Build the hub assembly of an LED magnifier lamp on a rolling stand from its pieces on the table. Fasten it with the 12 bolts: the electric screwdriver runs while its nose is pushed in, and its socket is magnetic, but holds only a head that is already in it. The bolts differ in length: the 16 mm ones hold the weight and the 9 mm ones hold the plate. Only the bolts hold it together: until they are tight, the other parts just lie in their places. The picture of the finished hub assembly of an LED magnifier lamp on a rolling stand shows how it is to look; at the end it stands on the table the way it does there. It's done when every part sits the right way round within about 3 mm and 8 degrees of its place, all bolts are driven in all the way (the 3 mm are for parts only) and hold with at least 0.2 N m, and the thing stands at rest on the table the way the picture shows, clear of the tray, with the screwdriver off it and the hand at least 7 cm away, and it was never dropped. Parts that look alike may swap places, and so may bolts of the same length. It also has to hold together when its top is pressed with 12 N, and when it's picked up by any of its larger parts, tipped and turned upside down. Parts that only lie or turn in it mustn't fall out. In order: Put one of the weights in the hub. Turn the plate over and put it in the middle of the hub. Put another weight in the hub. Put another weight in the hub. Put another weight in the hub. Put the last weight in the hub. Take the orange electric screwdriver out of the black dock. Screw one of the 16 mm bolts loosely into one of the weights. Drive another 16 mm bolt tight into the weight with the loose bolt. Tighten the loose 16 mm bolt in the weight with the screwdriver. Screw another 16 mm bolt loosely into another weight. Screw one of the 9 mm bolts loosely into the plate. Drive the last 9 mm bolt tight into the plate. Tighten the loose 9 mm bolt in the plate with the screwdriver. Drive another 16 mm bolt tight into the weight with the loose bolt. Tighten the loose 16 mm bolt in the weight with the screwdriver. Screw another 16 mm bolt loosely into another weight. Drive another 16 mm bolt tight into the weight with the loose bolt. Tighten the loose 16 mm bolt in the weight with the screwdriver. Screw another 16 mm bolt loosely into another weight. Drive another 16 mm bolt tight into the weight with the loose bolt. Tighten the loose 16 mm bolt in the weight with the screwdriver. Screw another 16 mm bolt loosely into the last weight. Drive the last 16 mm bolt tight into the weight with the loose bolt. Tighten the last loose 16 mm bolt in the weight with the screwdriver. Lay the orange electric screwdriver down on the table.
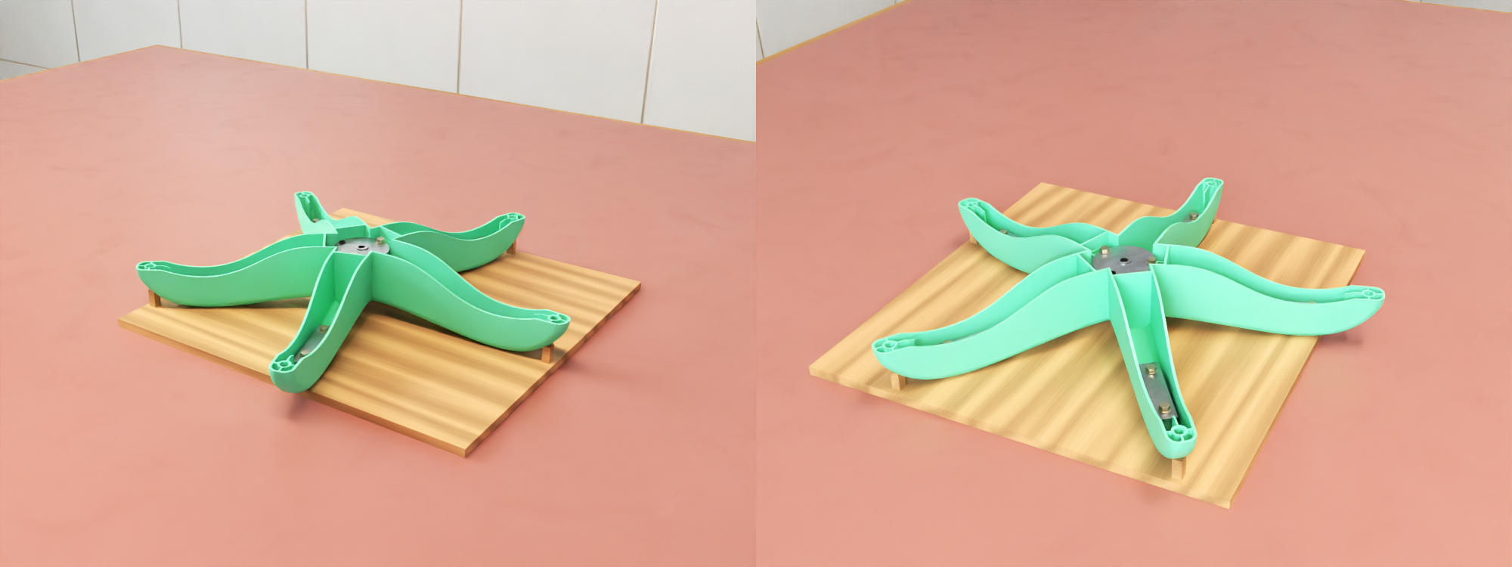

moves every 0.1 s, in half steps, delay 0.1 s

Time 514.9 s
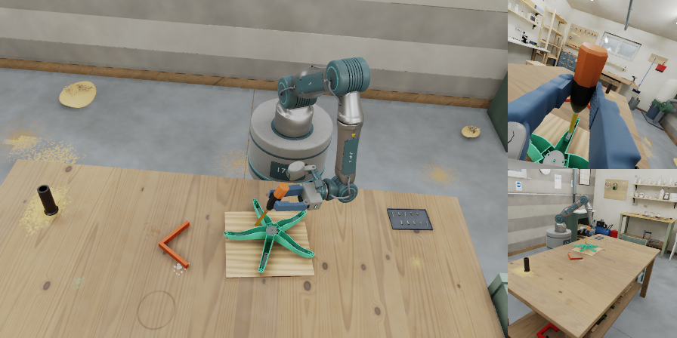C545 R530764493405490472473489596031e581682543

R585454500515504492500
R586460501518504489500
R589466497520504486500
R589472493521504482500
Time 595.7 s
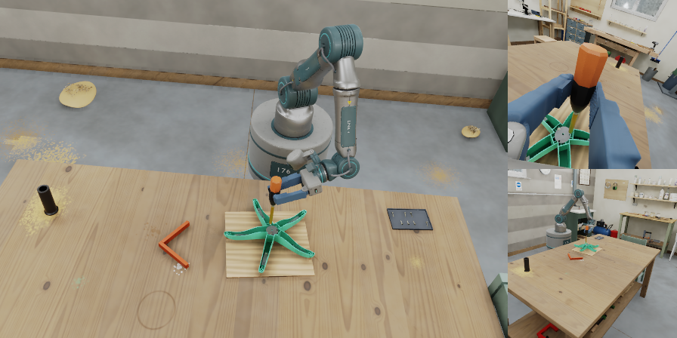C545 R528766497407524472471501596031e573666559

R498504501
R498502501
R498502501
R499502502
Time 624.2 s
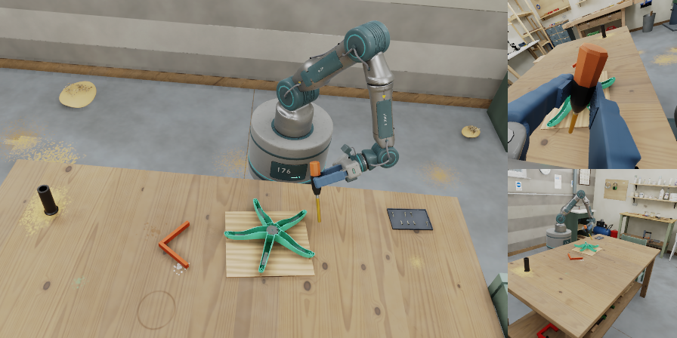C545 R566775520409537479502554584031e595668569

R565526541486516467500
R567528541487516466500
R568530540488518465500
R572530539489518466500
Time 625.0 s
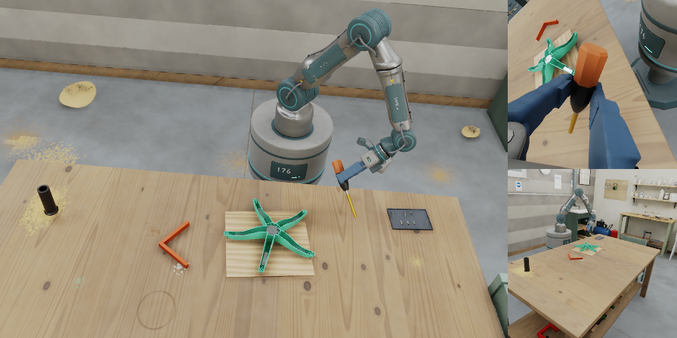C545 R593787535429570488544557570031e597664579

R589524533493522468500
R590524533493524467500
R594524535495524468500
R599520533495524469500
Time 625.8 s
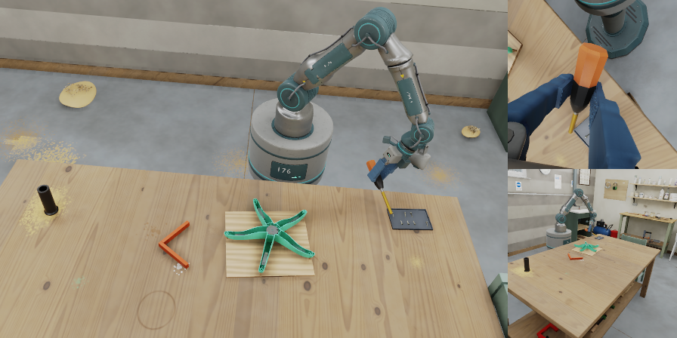C545 R634798549465594499585532542031e603665584

R604510530499528470500
R604508527499528471500
R602504524501528473500
R598502522501526473500
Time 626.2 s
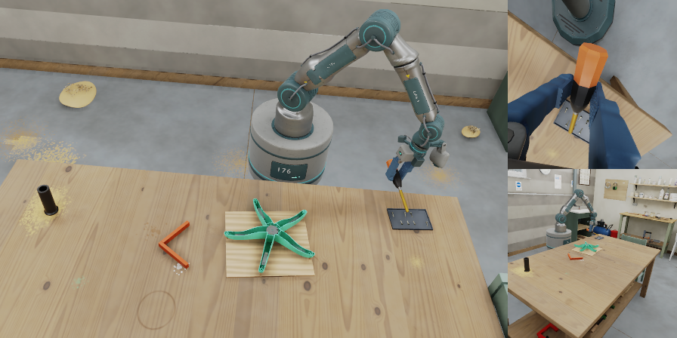C545 R652801554482598502595517526031e608668586

R588502519501524476500
R574502516502520478500
R553508510502516484500
R536514506501510490500
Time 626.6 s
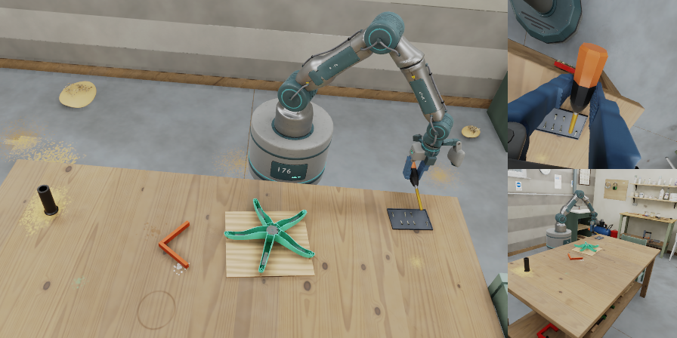C545 R673802559501600505600498506031e612670586

R518512502500506494500
R506504502
hold
hold
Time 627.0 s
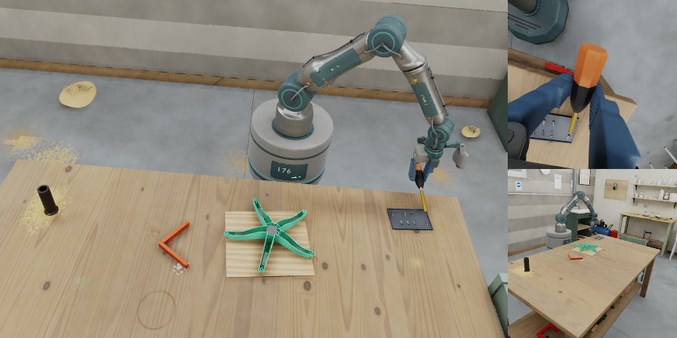C545 R679805560507600505600493501031e614672586

hold
hold
hold
hold
hold
hold
R498496502
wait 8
R498498496
R498502480
R498508470
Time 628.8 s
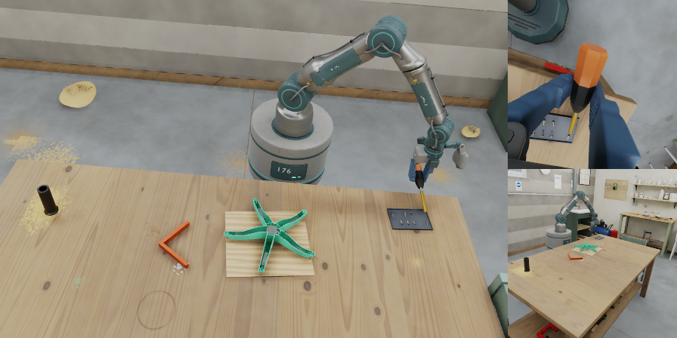C545 R678805559507600505600493501031e615672586

R498508472
R500506480
R500504486
R500504490
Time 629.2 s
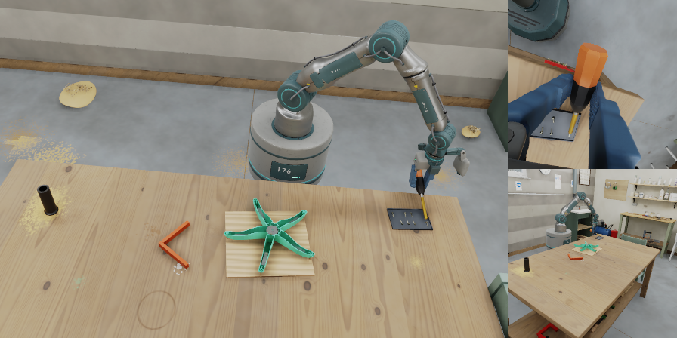C545 R679808553507600506600493501031e616675582

R498502494
R498500496
R498498496
R500498494
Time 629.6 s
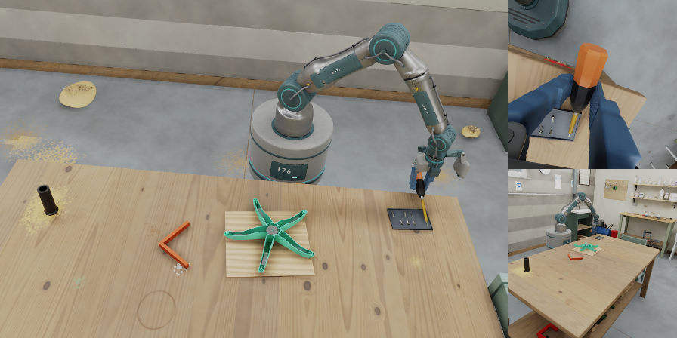C545 R679809552507600505600493501031e616676581

R500498494502500500500
R500498492
R498498490
R498498488
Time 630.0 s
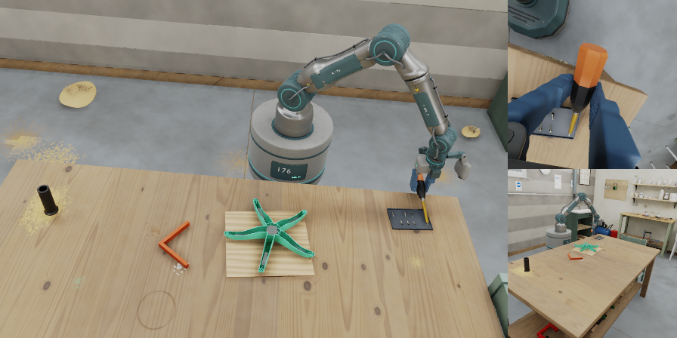C545 R679809550507600505600493501031e617676580

R498498492
R500498496
R500498498
hold
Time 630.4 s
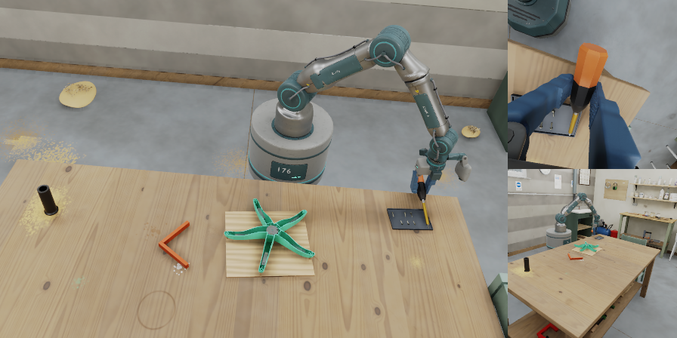C545 R679809548507600504600493501031e617677579

R498496500
hold
R498496504
R498494506
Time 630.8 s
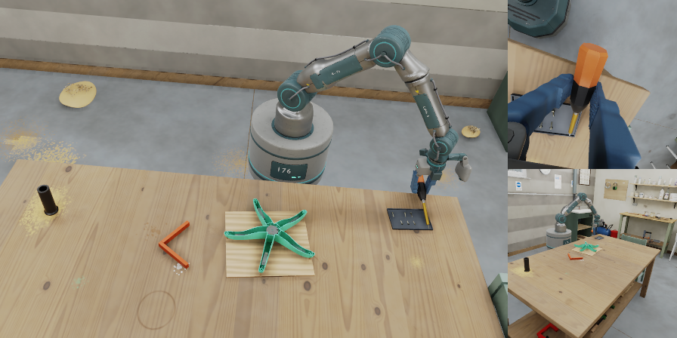C545 R679809548507600505600493501031e617677579

R498488508
R498482510
R498476508
R498476506
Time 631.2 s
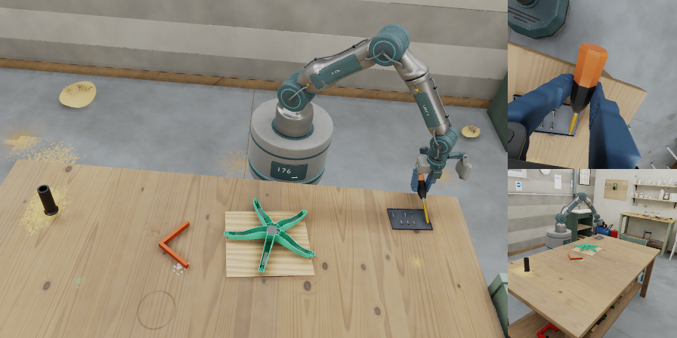C545 R679808549507600506600493501031e616676579

R498482504
hold
hold
hold
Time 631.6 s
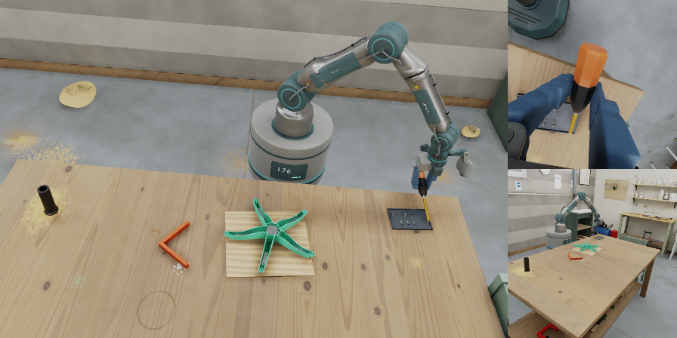C545 R679805549507600506600493501031e615675580

hold
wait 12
R494484498500504500500
R490470492502506500500
R480460484506512498500
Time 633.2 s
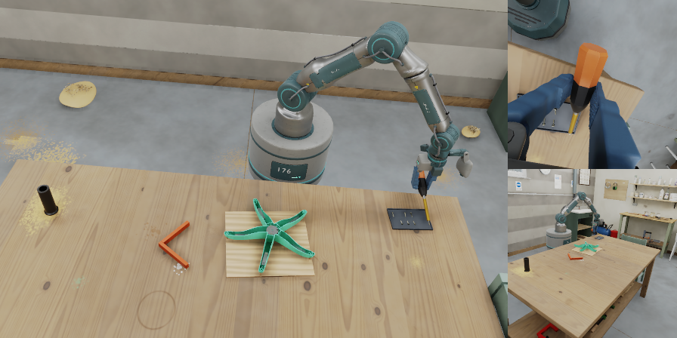C545 R679804549507600506600493500031e614674580

R469460475510520496500
R460460466514526493500
R452460461516530494500
R448458453515532494500
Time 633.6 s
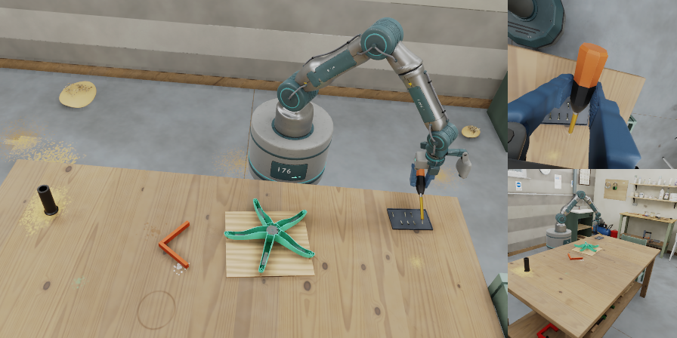C545 R673797544511599511599491487031e607670578

R446458450515534493500
R447458450514534492500
R447460453514532491500
R449462450513532490500
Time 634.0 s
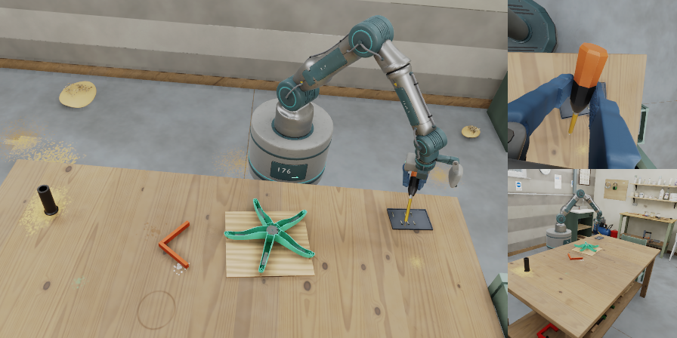C545 R663789534520596519592488462031e597666574

R448466448513532489500
R448468445512532489500
R444468443512532490500
R439470443513532488500
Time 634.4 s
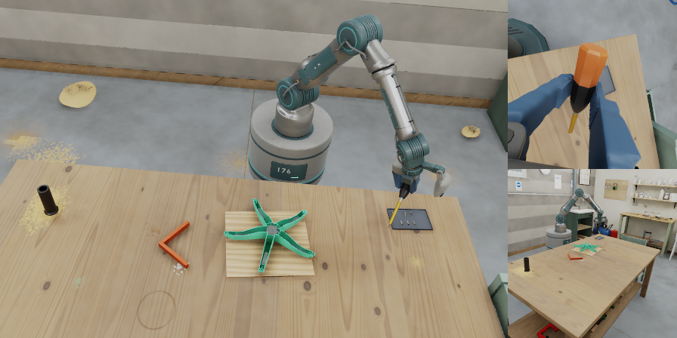C545 R654783524531593522581486443031e587664570

R433472444513534487500
R433474443509534486500
R433474443510532487500
R434474442509532486500
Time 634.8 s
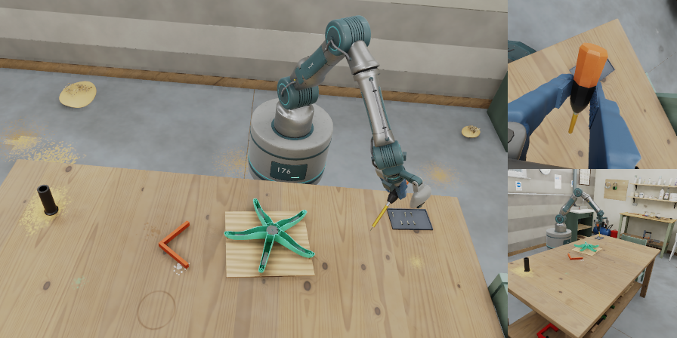C545 R639778511546586520561485422031e577663566

R430474440509532484500
R425472444508532484500
R422474444507532483500
R422474446506532483500
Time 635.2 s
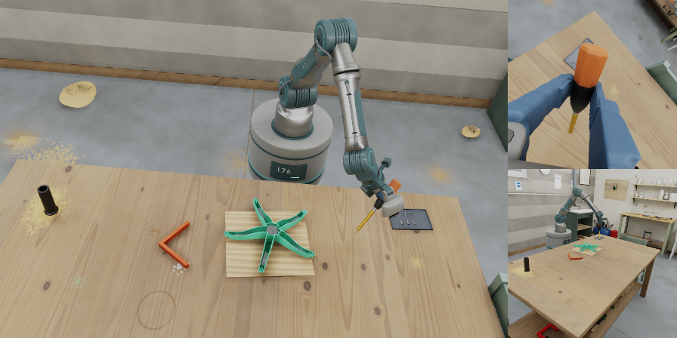C545 R625773498560579514540485410031e568663562

R421476446507532483500
R416478449506532483500
R413482449505532483500
R413484451504532482500
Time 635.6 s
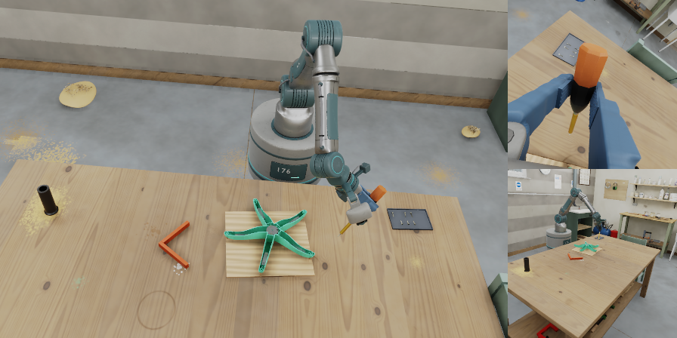C545 R609768487571571502516487402031e558664560

R411484452503532482500
R410484456502532482500
R408486457501530482500
R408490461500530482500
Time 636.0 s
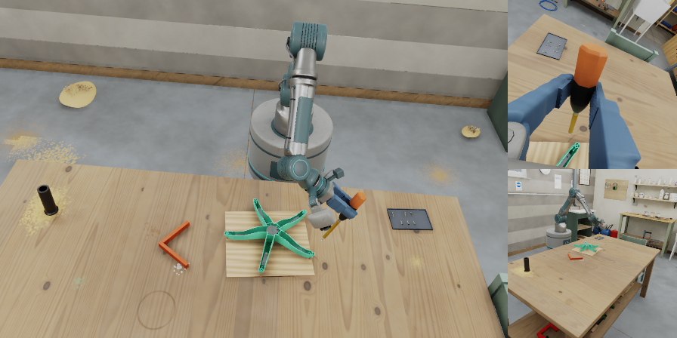C545 R593766478578562489495488401031e548665558

R406492464501530482500
R403492467500530482500
R404490467499530482500
R406492469498528482500
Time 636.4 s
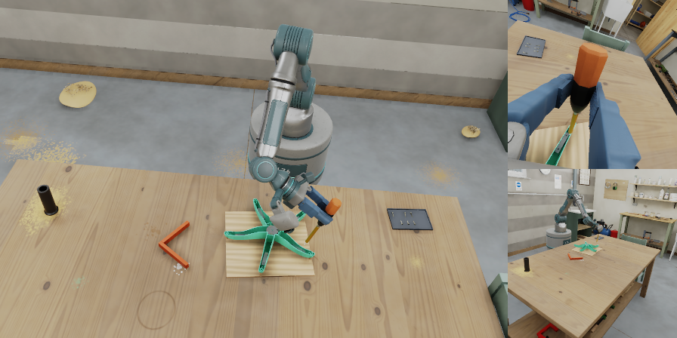C545 R571764468581550470470492405031e537668556

R406492472497528482500
R404494476496528482500
R403494477497528482500
R409500479495526482500
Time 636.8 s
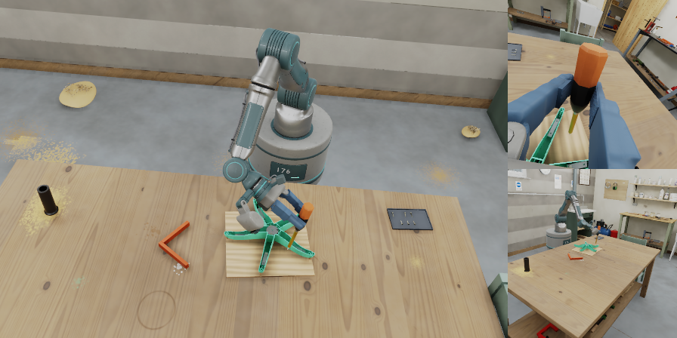C545 R551763462579539453450495413031e527672555

R416506482495524484500
R431512486496520486500
R444516489496516491500
R464522493498512494500
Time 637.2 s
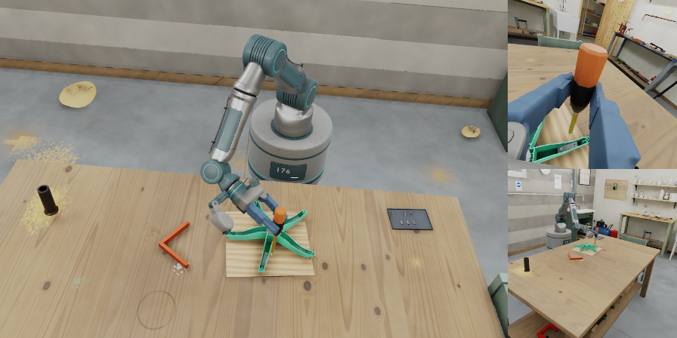C545 R533765458574528439436500423031e518677553

R482524497
R494516500
hold
hold
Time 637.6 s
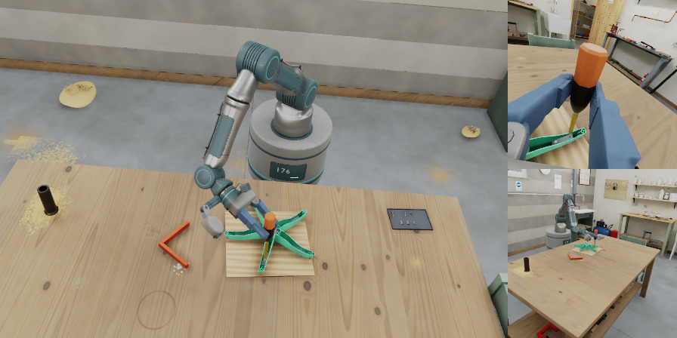C545 R527770456571525435432501426031e514681551

R503496503
R503498503
R503498503499500499500
hold
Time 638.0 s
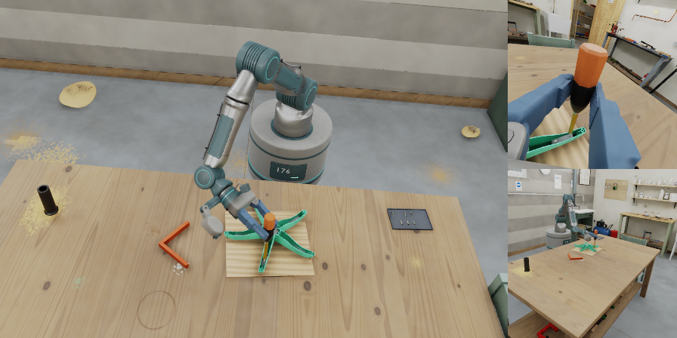C545 R527770456571525435432500426031e514681551

hold
hold
hold
hold
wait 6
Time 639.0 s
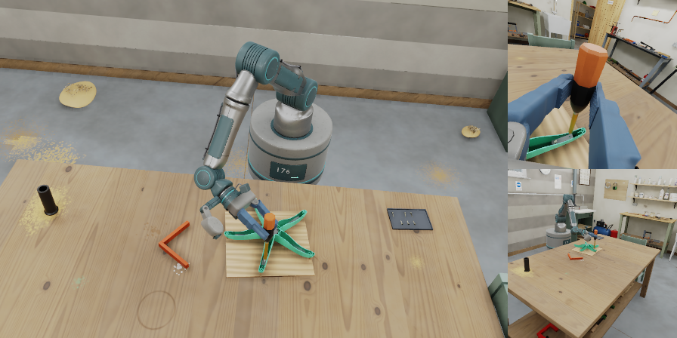C545 R527770456571525434432500426031e514681551

hold
hold
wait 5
R501496501
R499500501
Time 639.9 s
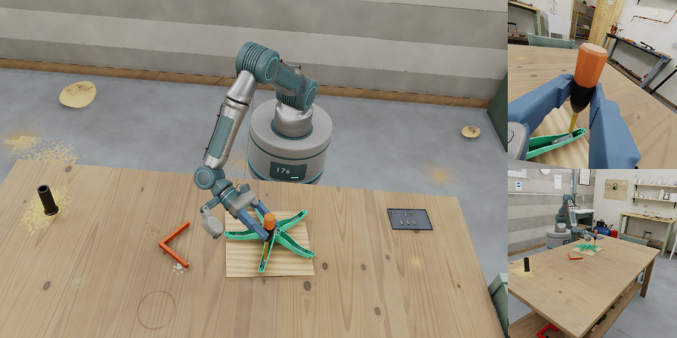C545 R527770456571525434432500426031e514681551

R497504503
R497506503
R499504501
hold
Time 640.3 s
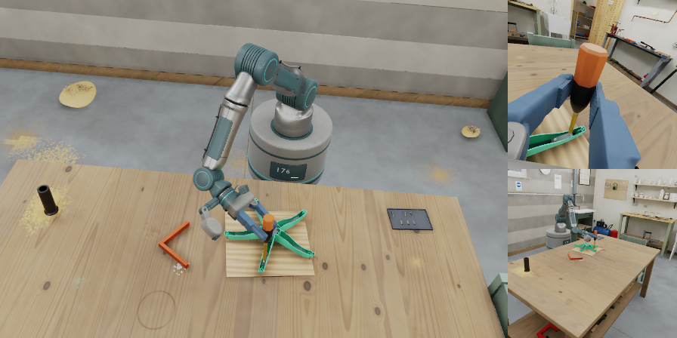C545 R527772456571525434432501426031e513682551

R501500501
hold
R503500503
R503500503
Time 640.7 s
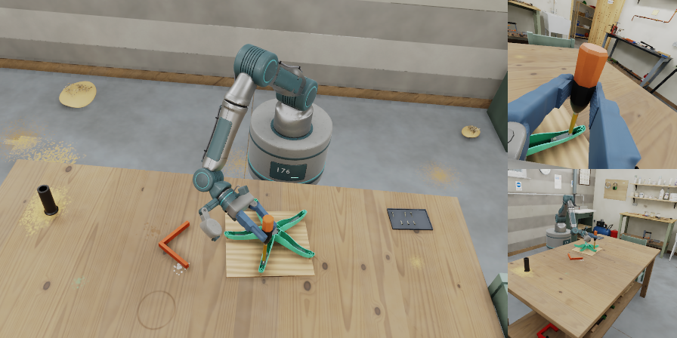C545 R526772456571525434432500426031e513683550

hold
R501498501
R501500501
hold
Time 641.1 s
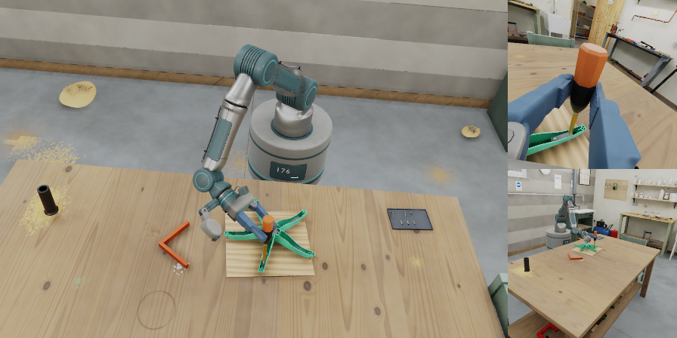C545 R526773456571525434432501426031e513683550

R500502503
R501496501
hold
hold
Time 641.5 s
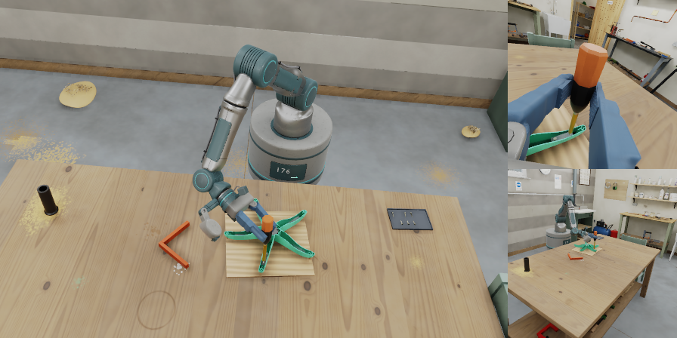C545 R526773456571524434432501426031e512684550

hold
hold
hold
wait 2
R503496503
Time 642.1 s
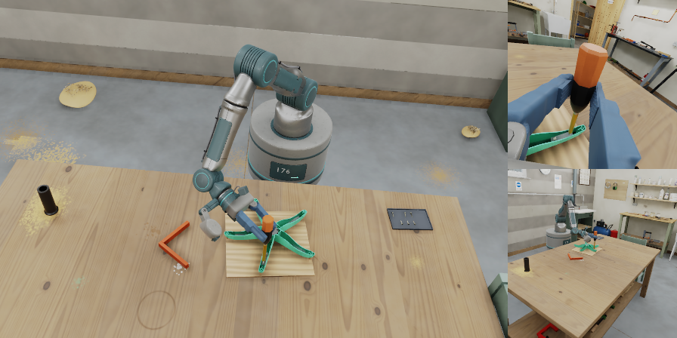C545 R526773456571525434432501426031e512683550

hold
R504498504
R504498504
R505498506
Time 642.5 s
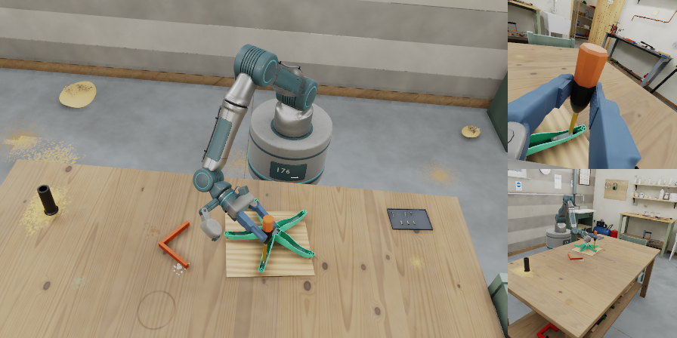C545 R526773457571525434432500426031e513683550

hold
hold
R501496501
hold
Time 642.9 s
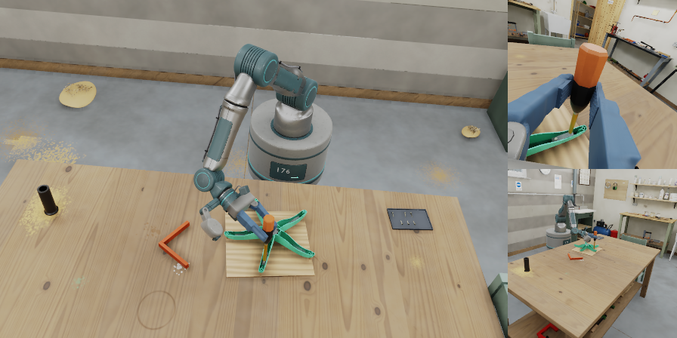C545 R527773457571525434432500426031e513683550

hold
R501498501
hold
R500500503
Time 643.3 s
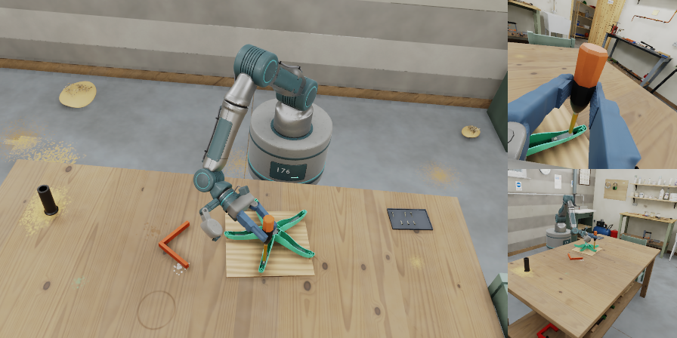C545 R527773457571525434432500426031e513683550

R500502503
R500502503
R501502501
R501500501
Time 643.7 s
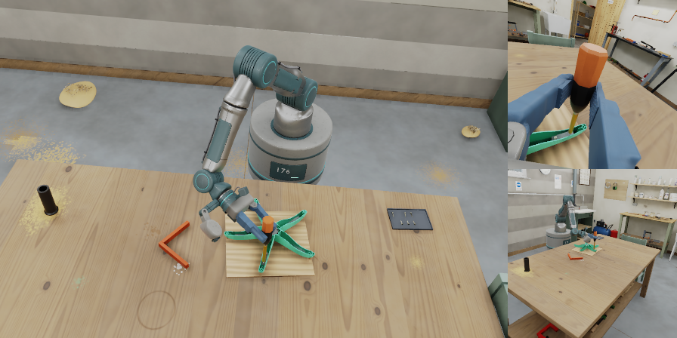C545 R526774457571525434432500426031e512684550

R501500501
R501498501
R501500501
hold
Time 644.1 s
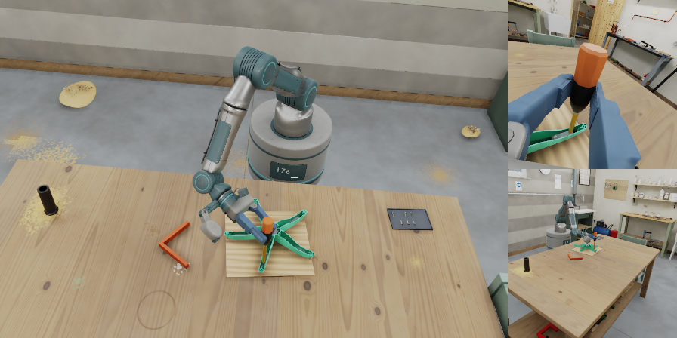C545 R526775457571525434432501426031e512684549

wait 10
R504498502
R506498500
R507498502
R504498502
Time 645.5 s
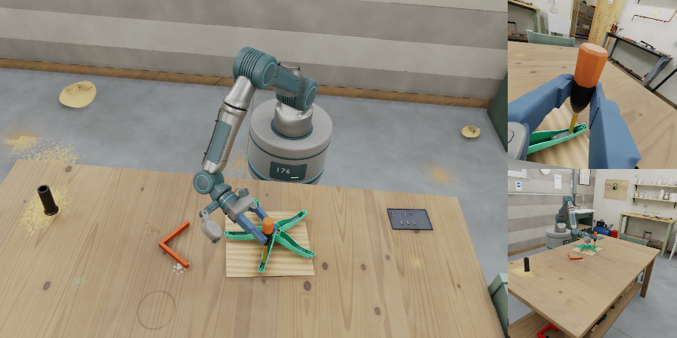C545 R527775456571525434432500426031e512685549

R504498502
hold
R501500504
hold
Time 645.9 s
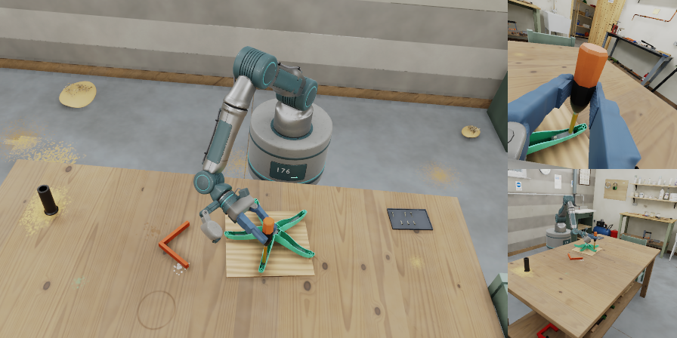C545 R527775456571525434432500426031e512684549

hold
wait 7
R503502503
hold
R503502503
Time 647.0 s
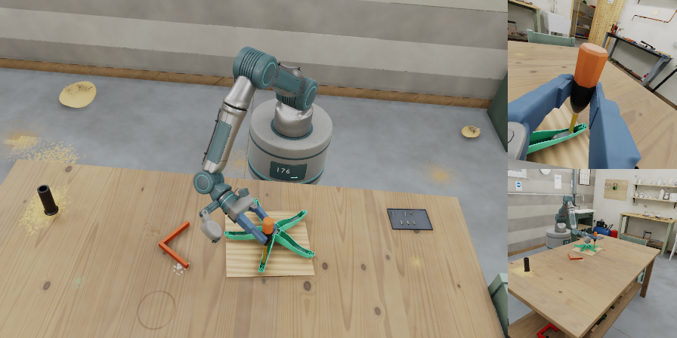C545 R527775457571525434432500426031e512685549

R504502502
R503504500
hold
hold
hold
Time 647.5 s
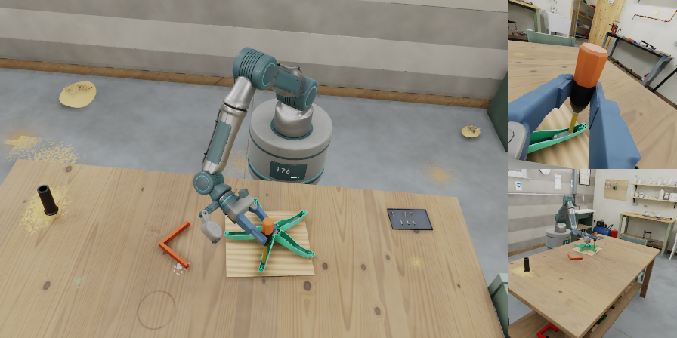C545 R527776457571525435432500426031e512685549

R503502503
hold
hold
hold
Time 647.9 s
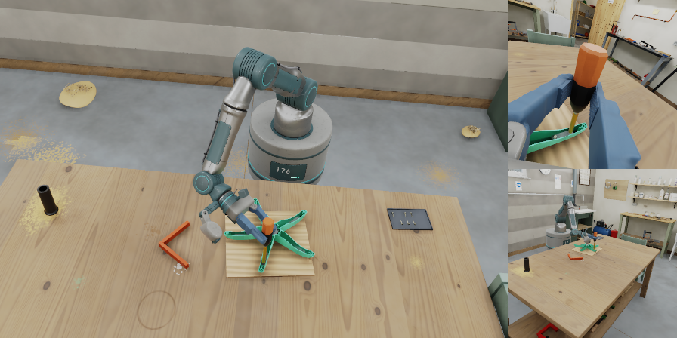C545 R526776457571525434432500426031e512685549

hold
hold
R504502502
hold
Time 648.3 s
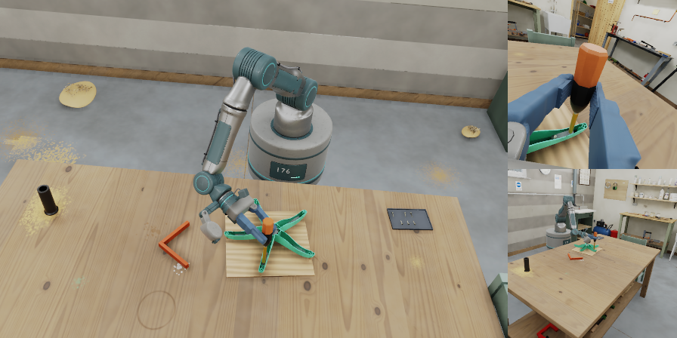C545 R526776457571525434432500426031e512685549

hold
hold
R503502503
hold
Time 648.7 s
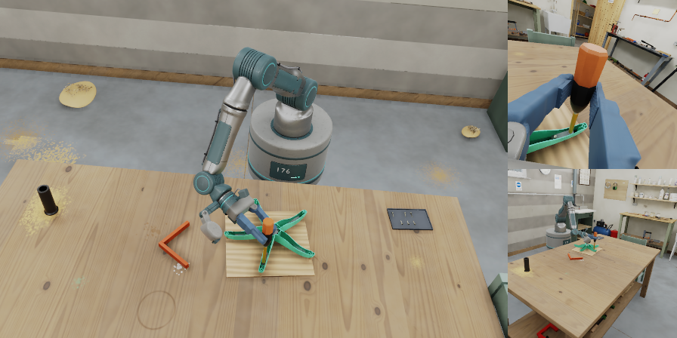C545 R527776457571525434432500426031e512685549

hold
R504502502
hold
R503504503
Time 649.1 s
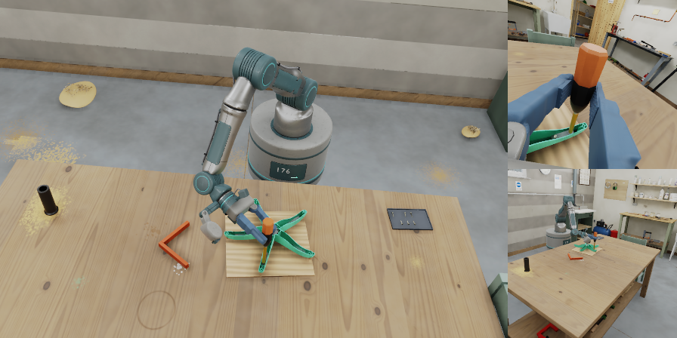C545 R527776457571525434432500426031e512685549

hold
hold
R504502502
hold
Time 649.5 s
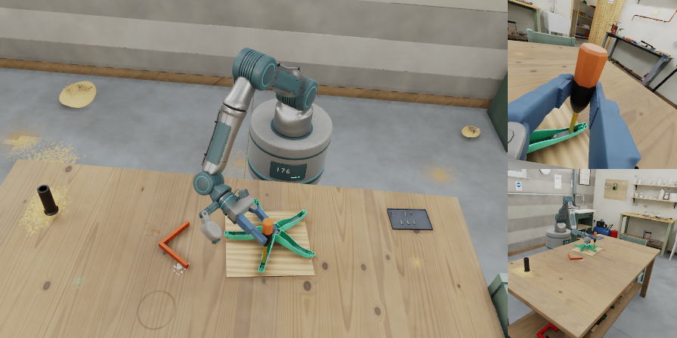C545 R526776457571524434432500426031e512685548

hold
hold
hold
hold
